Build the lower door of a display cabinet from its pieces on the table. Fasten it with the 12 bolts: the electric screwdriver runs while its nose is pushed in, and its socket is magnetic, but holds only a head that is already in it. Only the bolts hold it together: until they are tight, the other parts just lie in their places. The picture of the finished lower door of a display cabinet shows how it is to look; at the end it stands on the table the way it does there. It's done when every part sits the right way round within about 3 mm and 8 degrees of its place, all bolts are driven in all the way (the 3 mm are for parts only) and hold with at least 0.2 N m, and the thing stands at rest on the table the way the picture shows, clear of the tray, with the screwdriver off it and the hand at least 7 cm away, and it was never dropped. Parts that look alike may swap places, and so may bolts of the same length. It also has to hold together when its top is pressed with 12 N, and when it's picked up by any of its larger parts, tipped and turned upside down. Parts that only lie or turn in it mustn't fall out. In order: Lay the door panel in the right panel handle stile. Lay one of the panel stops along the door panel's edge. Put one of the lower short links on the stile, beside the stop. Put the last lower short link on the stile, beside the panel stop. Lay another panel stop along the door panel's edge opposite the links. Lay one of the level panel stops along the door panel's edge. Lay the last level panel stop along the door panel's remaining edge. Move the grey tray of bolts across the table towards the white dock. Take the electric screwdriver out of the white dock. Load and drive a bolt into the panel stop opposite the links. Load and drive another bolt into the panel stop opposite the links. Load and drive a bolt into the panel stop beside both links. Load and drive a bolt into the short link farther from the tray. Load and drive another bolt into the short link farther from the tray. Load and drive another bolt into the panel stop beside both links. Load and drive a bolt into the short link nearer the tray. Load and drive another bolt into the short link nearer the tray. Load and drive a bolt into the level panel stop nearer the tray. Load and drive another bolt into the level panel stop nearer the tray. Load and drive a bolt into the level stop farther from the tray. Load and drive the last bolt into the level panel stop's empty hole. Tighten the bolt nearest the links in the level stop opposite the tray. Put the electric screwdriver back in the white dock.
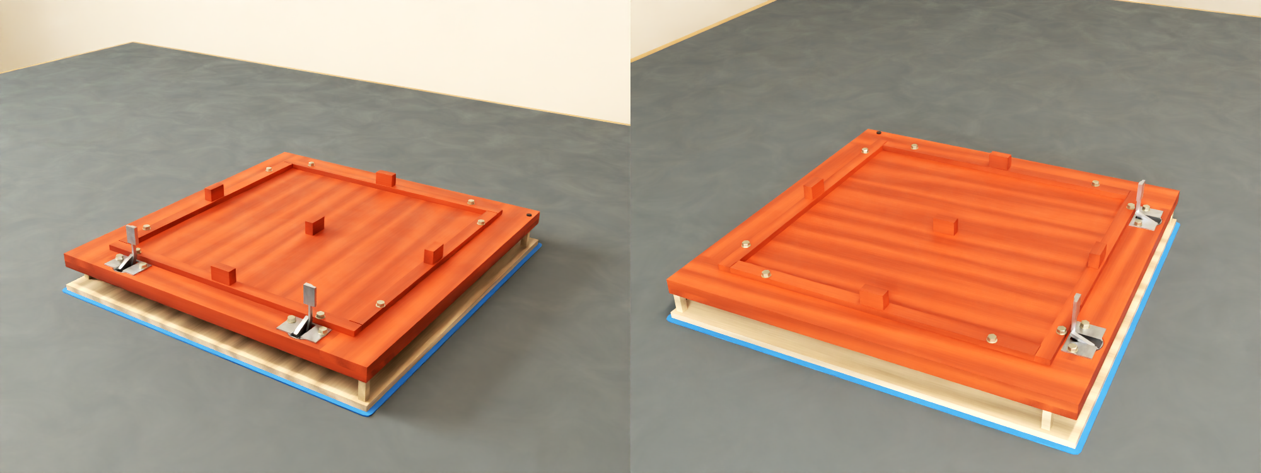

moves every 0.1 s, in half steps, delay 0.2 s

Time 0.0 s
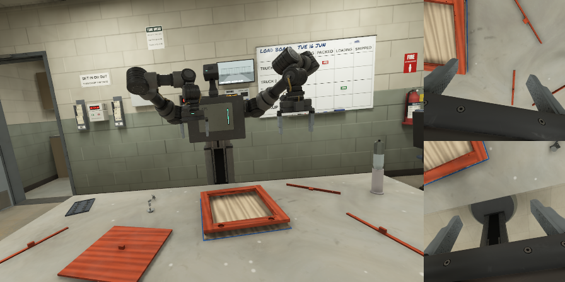C510 R477536496500600500400500503110e416463493 L584534451500600500600500497110e617461502

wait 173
R500498500 L500498500
R500490500 L500490500
R500474500e500474500 L500474500e500474500
R500458500e501456497 L498456501e502454499
R499450503e500448496 L498450501e503446496
R499454503e500452496 L499454503e503452496
R500464500e500462496 L500466500e503462496
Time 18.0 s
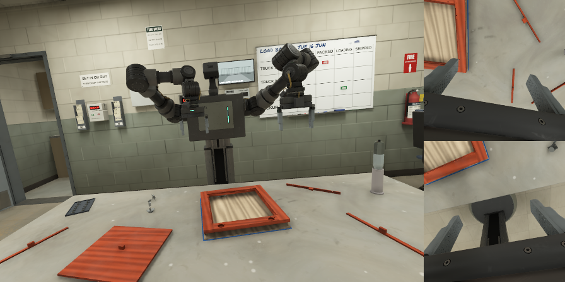C510 R477531496500600500400500503110e416458493 L584529451500600500600500497110e617456502

R499482498 L500482500
R500496500 L502496499
R500500500
hold
hold
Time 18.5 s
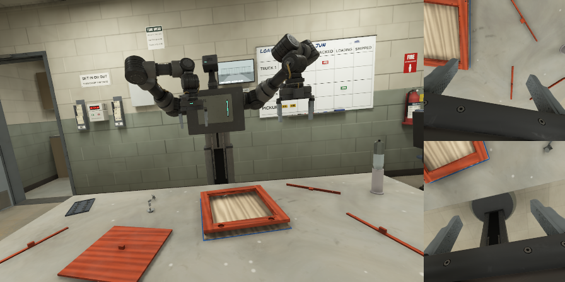C510 R477524496500600500400500503110e416450493 L584522451500600500600500498110e617448502

hold
hold
hold
R498500501 L497500499 B500500496
R493500503500502500500 L489500496500502500500 B500500490
R485500505500504500500 L478498491500504500500 B500500482
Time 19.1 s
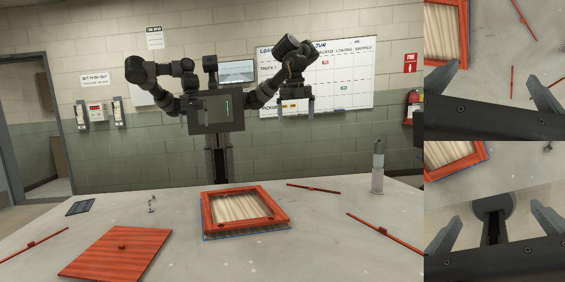C510 R477523496500600500400500503110e416450493 L584522451500600500600500497110e617448502

R478500506500506500500 L469498486500506500500 B500500475
R477500507500506500500 L464498484500506500500 B500500468
R477500508500506500500 L465500486500506500500 B500500462
R480498509500506500500 L467500487500506500500 B500500455
R481498511500506500500 L468500489500508500500 B500500450
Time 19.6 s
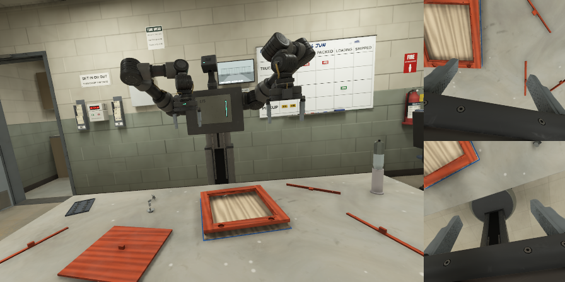C510 R465523501500600500401500515110e403451504 L565522442500600500599500485110e601448488

R483500510500506500500 L467498491 B500500445
R483500510500506500500 L469498495500506500500 B500500439
R485500511500506500500 L471498496500506500500 B500500435
R488500512500506500500 L472500498 B500500430
R488500512 L475500499498504501500 B500500427
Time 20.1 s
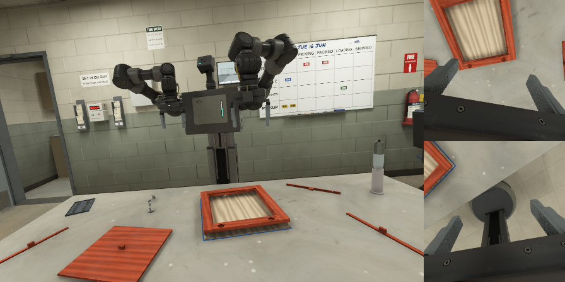C510 R446523512500600500407500537110e387451525 L530522432500600500593501463110e577448472

R490500511500504500500 L479500501 B500500423
R492498511 L481498502500504500500 B500500421
R495498509500504500500 L482498504 B500500417
R495500509 L485498505499504498500 B500500416
R497500508 L488498503 B500500415
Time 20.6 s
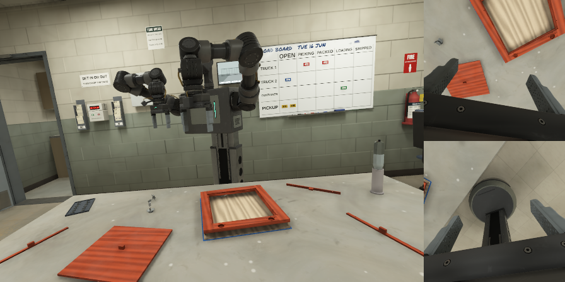C510 R423523538500600500426500567110e370451572 L475522433500600501574501433110e526448456

R499500507500502500500 L493500503 B500500414
L497500504 B500500414
B500500416
R502498499 L504498498e506492499 B500500417
R501498497500498500500 L505498497 B500500419
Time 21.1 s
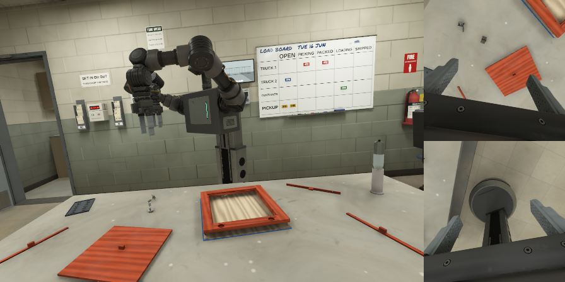C510 R411523568500600500453500588110e371451617 L425522453500600500548500412110e482448458

R502500495 L508498494 B500500421
R501500493500498500500 L510500493501498502500 B500500425
R500500491500498500500 L511500490501496502500 B500500429
R501500488500496500500 L514500487 B500500432
R501500488 L513500485500496500500 B500500436
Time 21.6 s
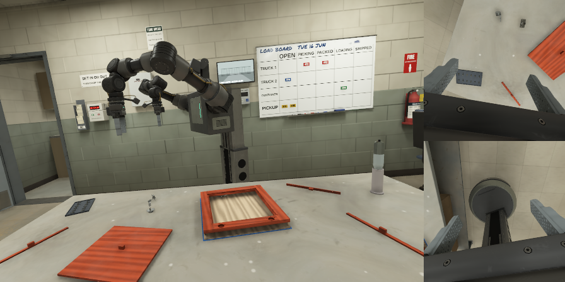C510 R409523593500600500477500597110e381451647 L393522478500600500523500403110e453447466

R500498487500496500500 L515498484 B500500440
R498498487500496500500 L514498482500496500500 B500500447
R497500484500496500500 L517500476500494500500 B500500453
R497500479500494500500 L518502472500494500500 B500500458
R497500479501494502500 L518500472500494500500 B500500464
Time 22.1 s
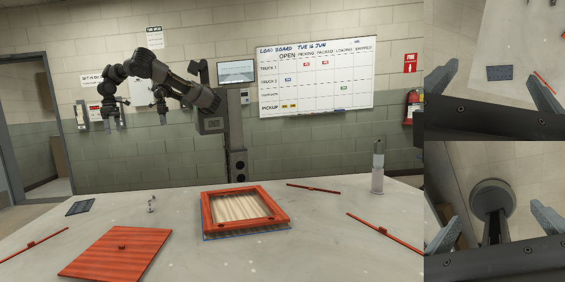C510 R412523612500600500497500600110e397451671 L373521503500600500503500400110e429447477

R495498480501494502500 L516500473500494500500 B500500472
R495498480500494500500 L517500470500494500500 B500500479
R494500478500494500500 L518500467500494500500 B500500485
R493500477500494500500 L518498467500494500500 B500500492
R494500478500494500500 L519500469500494500500
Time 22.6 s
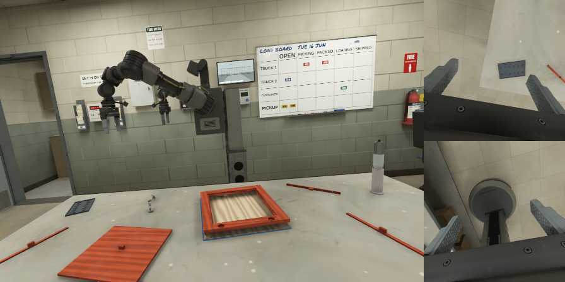C510 R414523619500600500504500600110e407451679 L367522513500600500496500400110e419448480

R495500480500494500500 L516500473500494500500
R496500486 L512500479
R497500493500498500500 L507500488500498500500
R499500498
hold
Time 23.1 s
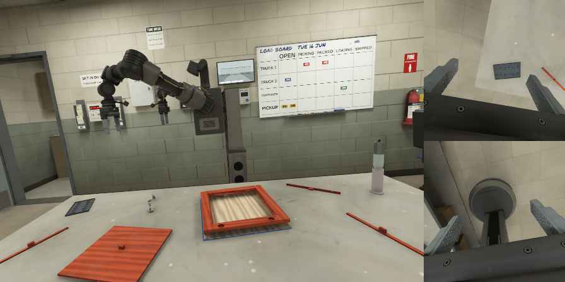C510 R413523615500600500500500600110e407451676 L370522508500600500500500400110e421449475

hold
hold
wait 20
L501500497500500500493
L505504491
L510510480500502500486e515496484
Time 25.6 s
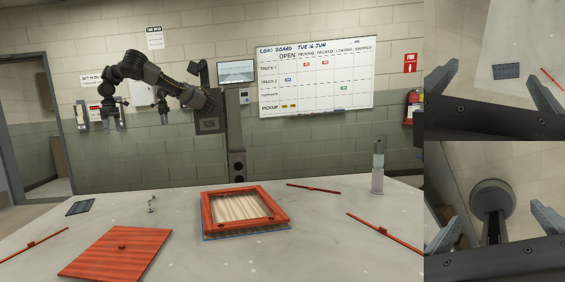C510 R413523615500600500500500600110e407451675 L370522507500600500500500400110e422449474

L518518463e526488476
L524524449500502500494e536484469
L532532432500502500500e545490459
L536538421500504500493
L539544415500504500500
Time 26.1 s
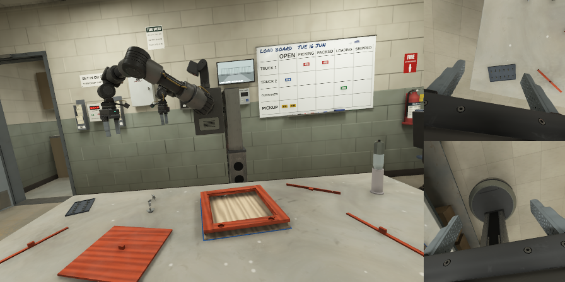C510 R413523615500600500500500600110e407451675 L374526498500600500499500400090e429447467

L541548414500504500493e546532438
L543546413500504500500
L544542415500506500493
L544542415
L546544414498504501493
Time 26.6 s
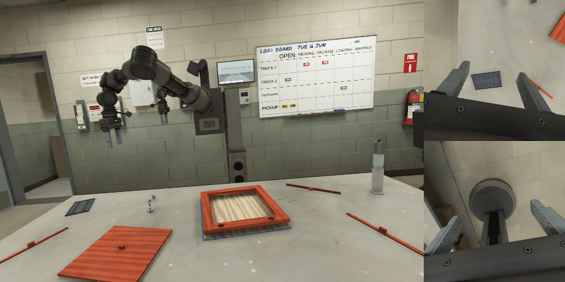C510 R413523615500600500500500600110e407451675 L385538476500600501495501400070e441455451

L543542413498504501500e550536456
L540542412499504498493
L538542411499504498500
L537542414500504500493e545554463
L539542413498504501500
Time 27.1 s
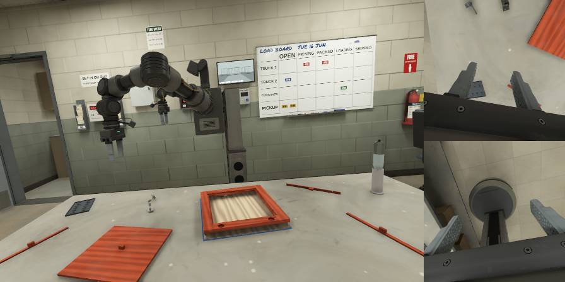C510 R413523615500600500500500600110e407451675 L395548456500600500491500400055e452463442

L540542412498504501493
L542542411498506501500e542554476
L541542414500506500494
L541544414e534554484
L539546415497504499493
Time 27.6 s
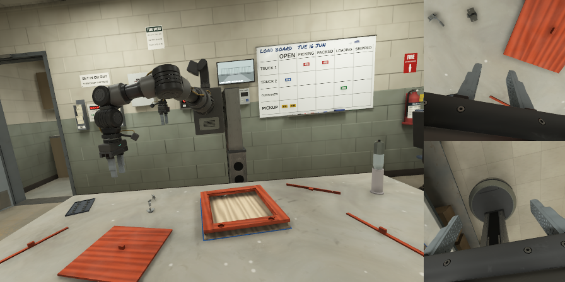C510 R413523615500600500500500600110e406451675 L405559433499600501487500401041e464477433

L539546415497504499500e523544492
L537542414498504501494
L539540413498504501500
L536538417498504501500
L533544425498504501500e487518502
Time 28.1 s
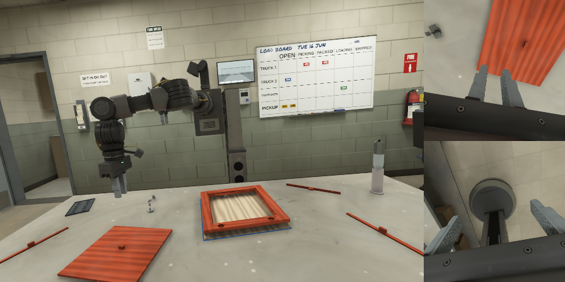C510 R413523615500600500500500600110e407451675 L417572409500600501483501401022e471489431

L526544434
L520540453497502499500e479522503
L512532470
L508526485
L502516495
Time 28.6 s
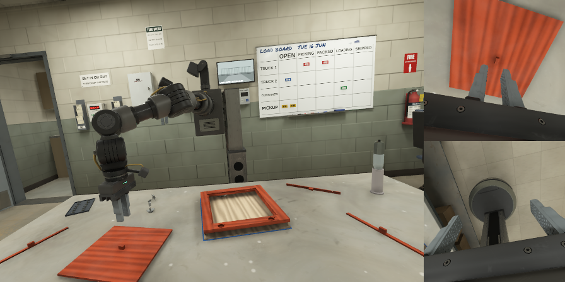C510 R413523615500600500500500600110e407451675 L424582393500600500480500402022e468493431

hold
L498502501
hold
hold
hold
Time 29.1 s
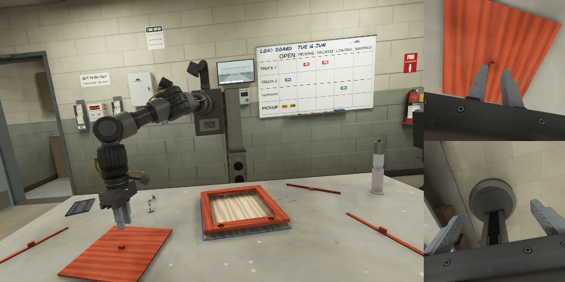C510 R413523615500600500500500600110e407451675 L425586391500600499480499402022e466495431

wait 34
L499506503
L495514503500502500500
L488526503
L484536503501502502500e477522507
Re504494500 L482546504501502502500
L484550503500502500500
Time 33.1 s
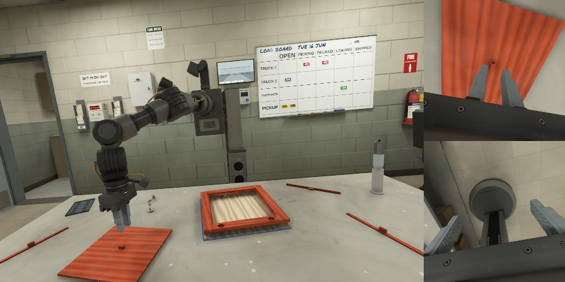C510 R413523615500600500500500600110e407451675 L424589391500600500479500402022e465496432

L484546503
L486536502500502500500e472514511
L492532502
L494524501
L500520500
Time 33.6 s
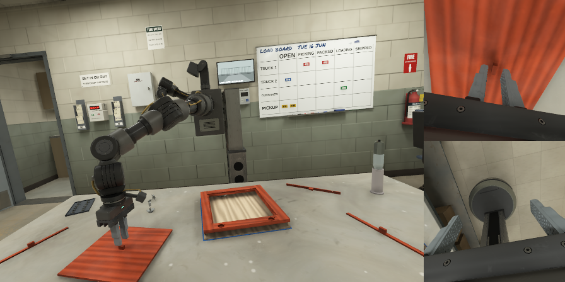C510 R413523615500600500500500600110e408450676 L419601392500600500477500403022e456504435

L502514499
L500510500
hold
hold
L501500502500500500478
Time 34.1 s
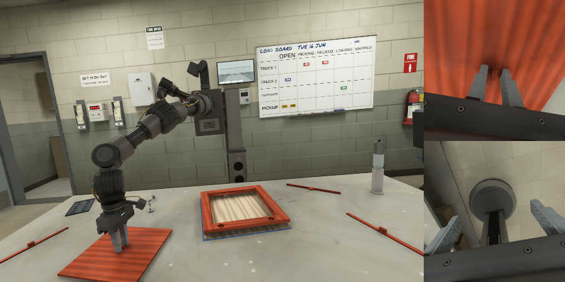C510 R413523615500600500500500600110e408450676 L419605392500600500477500403022e455506435

hold
hold
hold
hold
hold
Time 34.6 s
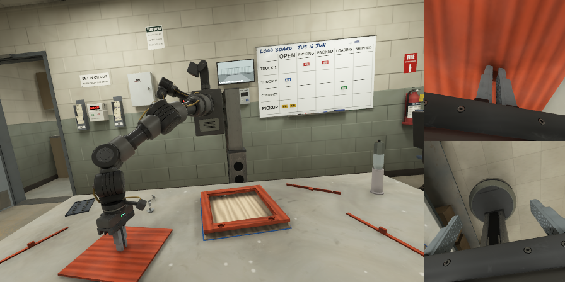C510 R413523615500600500500500600110e408450676 L419606392500600500477500403007e455506435

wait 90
L500498500
L500496500
L499492498
L500482500
L501470502
L502458504
L502450504
L501450502
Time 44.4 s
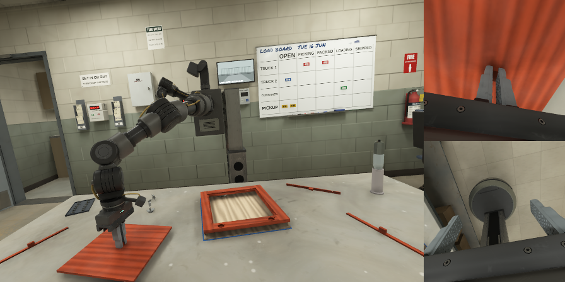C510 R413523615500600500500500600110e408450676 L419601392500600500477500403007e457503434

L501454502
L501464502
L499476503
L500488500
hold
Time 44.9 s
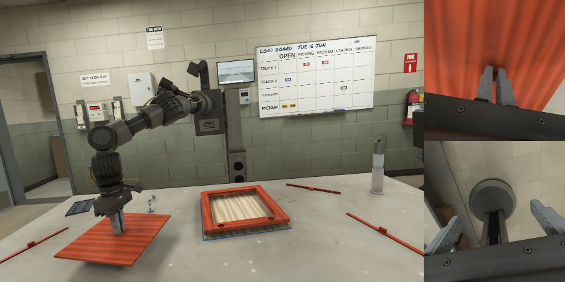C510 R413523615500600500500500600110e408450676 L419591393500600500477500403007e460498433

hold
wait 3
B500500501
R500500500 L504496500 B500500504
R500500496500498500500 L510496498 B500500506
R500500496 L512498497501498502500 B499500505
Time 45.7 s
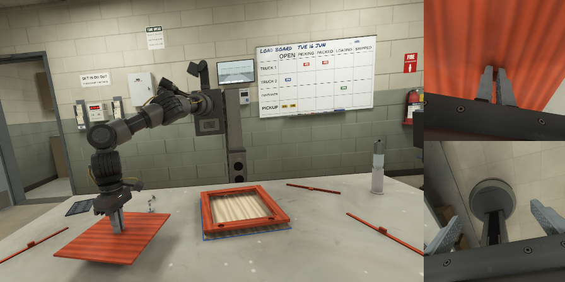C510 R413523615500600500500500600110e408450675 L419591392500600500477500403007e460498433

L504498498 B493500502
R503500505 L495496503500500500500 B482500500
R507498510500502500500 L490494507 B469500499
R511496508 L501492506498502501500 B457500499
B448500500
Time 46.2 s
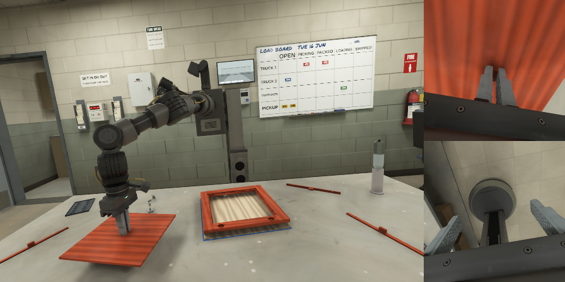C510 R415524613500600501498499600110e410450674 L425591391500600501479500402007e466498432

B441500500
B437500500
B436500500
B439500500
B444500500
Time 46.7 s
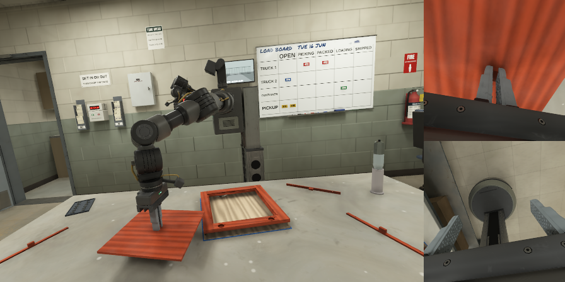C510 R447523614500600501499499600110e445450675 L457591392499600500478500402007e501498433

B453500500
B463500500
B475500500
B488500500
R493502499 L498498501 B498500504
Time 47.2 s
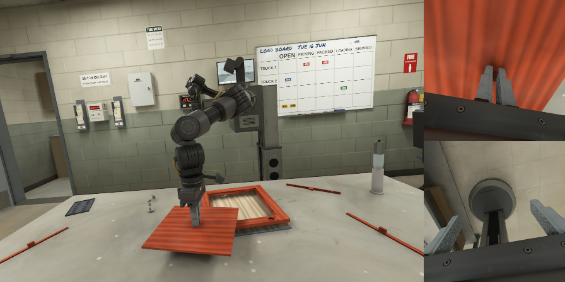C510 R474523615500600501499499600110e468450675 L483590392499600500478500402007e524498433

R492502493500498500500 L511498495500498500500 B501500513
R492502484500494500500 L534500484500494500500 B501500525
R498498472500492500500 L561500475500490500500 B500500536
R502496466500490500500 L575498476500490500500 B500500545
R500498467500490500500 L572496479500490500500 B500500554
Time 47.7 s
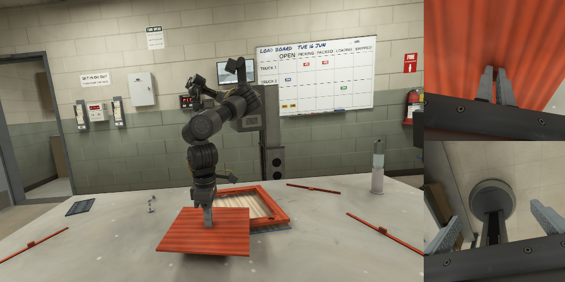C510 R472524608500600500491500600110e463450665 L498590387500600499485499401007e540499430

R498500472500492500500 L564496485500492500500 B500500561
R498502477498492501500 L557496490500492500500 B500500568
R501500479498492501500 L554498497500492500500 B500500573
R505498482 L547498500500494500500 B500500577
R504498485500496500500 L539496504500496500500 B500500581
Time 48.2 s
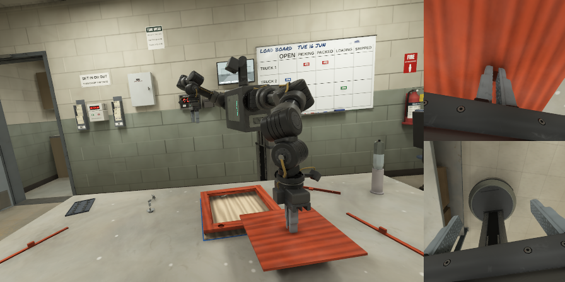C510 R471523582500600500465500594110e452450639 L555590376500600500512500401007e579499428

R504500489500496500500 L528496502500496500500 B500500580
L514496502 B500500580
L501496502 B500500577
R496500506 L489496501500502500500 B500500572
R494500512500504500500 L478496495500504500500 B500500567
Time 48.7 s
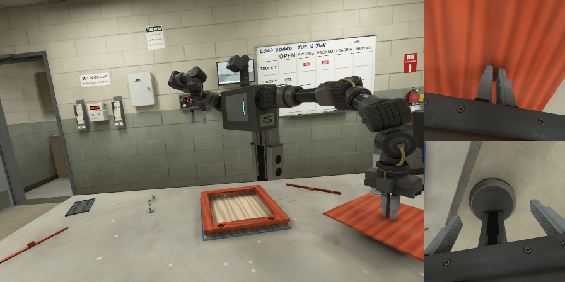C510 R481523548500600500434500575110e444450592 L633591385500600500547500412007e639499445

R492500515 L469496490498504501500 B500500560
R488500517500506500500 L459496484500506500500 B500500553
R485500520498506501500 L453496480500506500500 B500500544
R483500524500508500500 L446496475500508500500 B500500533
R479500526500510500500 L440494471499510498500 B500500522
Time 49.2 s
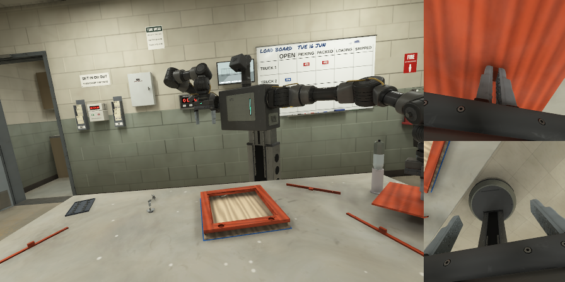C510 R491523532500600501421500561110e444450571 L670591401500600500563500422007e662499458

R478500528500510500500 L434494467499510498500 B500500511
R476500529500510500500 L431496466500510500500
R479500526500508500500 L440496471500508500500
R487500519500506500500 L460496481500506500500
R496498511 L480496492
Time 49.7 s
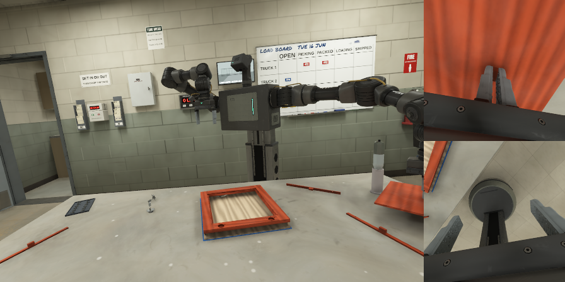C510 R490523533499600500422499562110e440451568 L668591400500600500562500421007e662499457

R501498506 L494498496
hold
hold
hold
hold
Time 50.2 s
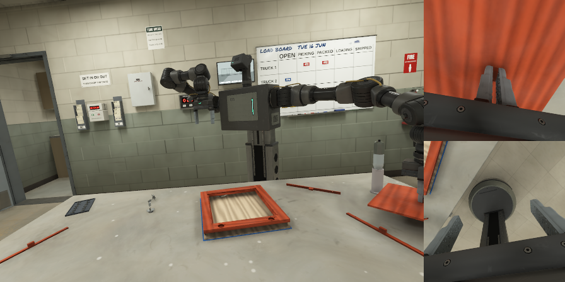C510 R488523535499600500423499564110e439451570 L662591397500600500560500420007e658500455

R500500500
R501500502
hold
hold
hold
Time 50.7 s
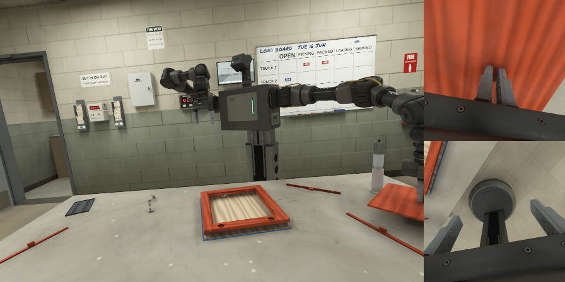C510 R488523535499600500423499564110e439451570 L662591397500600500560500420007e658500454

hold
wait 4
L496496502
L487498506500506500500
L477498513500512500500
L457496522500520500500
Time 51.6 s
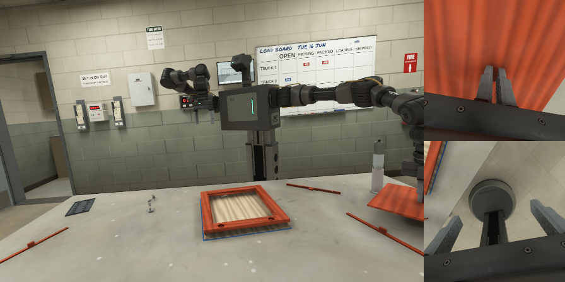C510 R488523535499600500423499564110e439451570 L662591397500600500559500420007e658499455

L438494532500526500500
L418494537500536500500
L404494541501542502500
L399494548501544502500
L398496551501544502500
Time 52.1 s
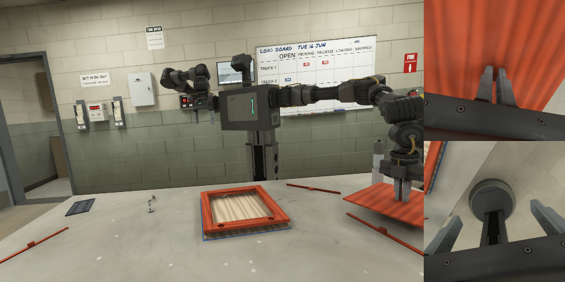C510 R488523536499600500423499564110e439451570 L647590404500600500539499408007e663498458

L398496551501546502500
L399496548501546502500
L399496548500546500500e467492478
L398494546500546500500
R498500501 L396494547500546500500
